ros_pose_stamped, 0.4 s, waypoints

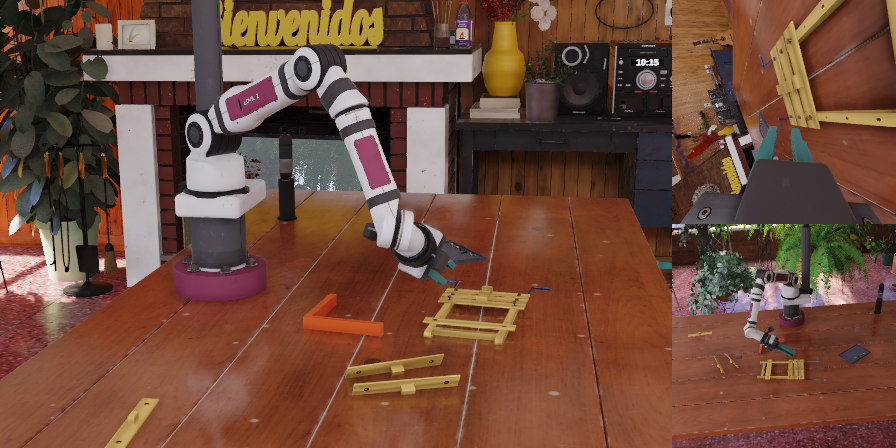R 417 -37 60, 23 83 -50, -42 -38 -83, 20. Camera 556 -1611 514, -20 95 -23, 98 20 -1
pose: {position: {x: 0.4169, y: -0.0373, z: 0.0600}, orientation: {x: -0.830, y: 0.245, z: 0.008, w: 0.500}}
gripper: {position: 0.0202}

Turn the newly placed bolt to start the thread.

pose: {position: {x: 0.4162, y: -0.0366, z: 0.0599}, orientation: {x: -0.901, y: -0.078, z: -0.036, w: 0.424}}
